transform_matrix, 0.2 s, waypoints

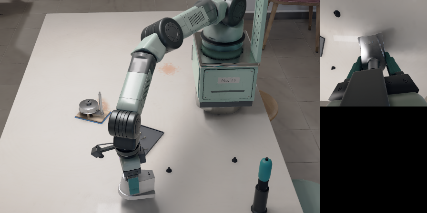R 335 524 78, -4 -7 -100, -21 98 -6, 63. Camera 282 1589 1091, -3 -82 -57, -100 4 -1
matrix: -0.976 -0.215 -0.042 0.335 -0.211 0.975 -0.067 0.524 0.055 -0.057 -0.997 0.078; gripper: 0.063

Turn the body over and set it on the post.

matrix: -0.980 -0.098 0.172 0.343 -0.120 0.985 -0.122 0.504 -0.158 -0.140 -0.977 0.092; gripper: 0.053
